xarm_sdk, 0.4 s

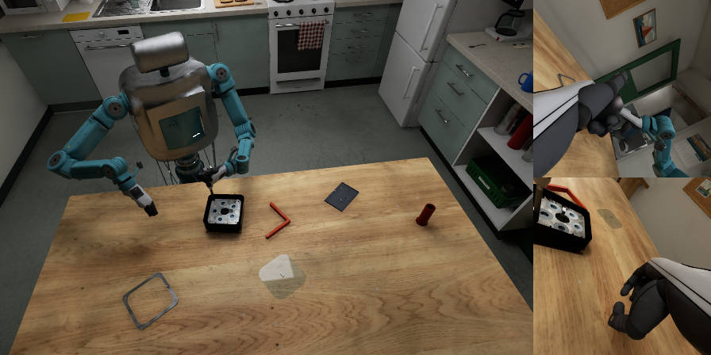R 478 -290 904, 0 0 -100, 97 26 0, 5, tips 18 32 106, 18 62 108, 6 43 74. L 463 -82 1008, -53 -79 31, -81 57 7, 0, tips 66 -95 79, 21 -31 69, 5 -32 60. Base. Camera 1345 -256 1902, -58 34 -75, 53 85 -3
right.set_servo_cartesian([478.2, -290.2, 904.3, 179.9, 0.0, 104.8])
right.set_gripper_position(47)
right.move_thumb(17.5, 32.2, 106.4)
right.move_index(18.3, 61.9, 107.8)
right.move_middle(6.0, 43.1, 73.8)
left.set_servo_cartesian([463.1, -81.9, 1007.8, 13.2, -71.2, 42.2])
left.set_gripper_position(0)
left.move_thumb(66.0, -95.1, 79.0)
left.move_index(21.2, -31.0, 69.2)
left.move_middle(4.8, -31.7, 59.6)
base.move(0.0, 0.0, 0.0)

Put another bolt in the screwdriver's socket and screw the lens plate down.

right.set_servo_cartesian([478.6, -290.2, 904.2, 179.9, 0.0, 104.8])
right.set_gripper_position(46)
right.move_thumb(17.5, 32.2, 106.3)
right.move_index(18.0, 62.4, 107.7)
right.move_middle(5.9, 43.3, 73.4)
left.set_servo_cartesian([462.5, -82.2, 1002.5, 13.5, -70.7, 42.0])
left.move_thumb(64.4, -95.7, 79.5)
left.move_index(21.6, -32.0, 65.3)
left.move_middle(5.2, -33.9, 58.1)
base.move(0.2, 0.2, 0.0)
